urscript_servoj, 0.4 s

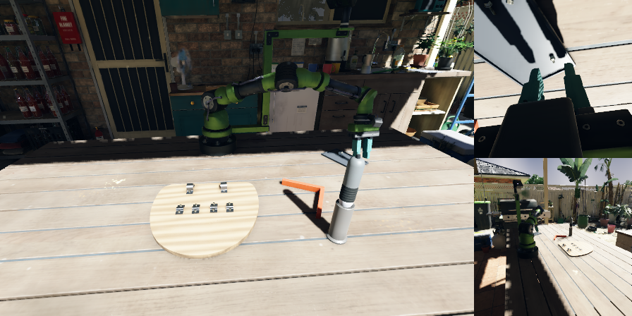R joints -52 67 52 60 141 -88 125, 200 548 34, 26 2 -97, -6 100 0, 30. Camera 906 29 422, -88 5 -47, 7 100 -2
servoj([-0.9048, 1.1740, 0.9084, 1.0500, 2.4572, -1.5444, 2.1732])
rq_move(173)

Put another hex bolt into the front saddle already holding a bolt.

servoj([-0.9140, 1.1781, 0.9010, 1.0374, 2.4649, -1.5496, 2.1904])
rq_move(187)
